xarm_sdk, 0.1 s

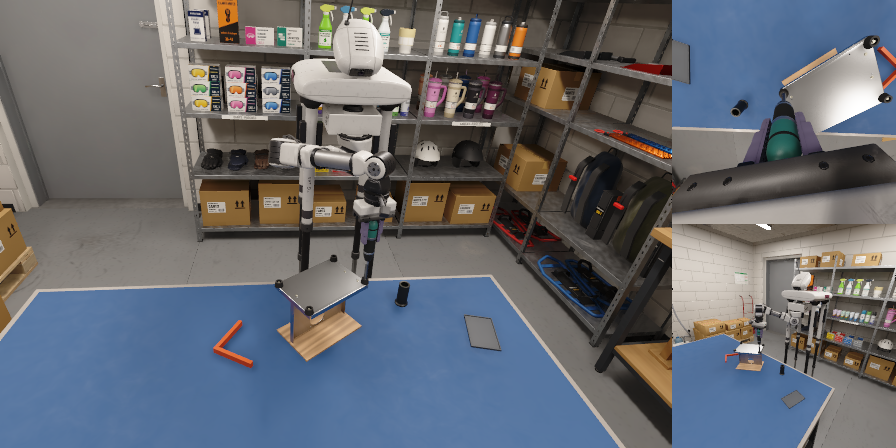R 719 -28 1112, 0 0 -100, 26 -96 0, 32. Base. Camera 1636 -299 1700, -85 16 -50, 14 99 7
arm.set_servo_cartesian([719.0, -27.8, 1112.5, 179.8, -0.1, 15.4])
arm.set_gripper_position(246)
base.move(0.0, 0.0, 0.0)

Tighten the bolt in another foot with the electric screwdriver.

arm.set_servo_cartesian([718.2, -27.3, 1112.5, 179.8, -0.1, 15.4])
arm.set_gripper_position(11)
base.move(0.0, 0.1, 0.0)
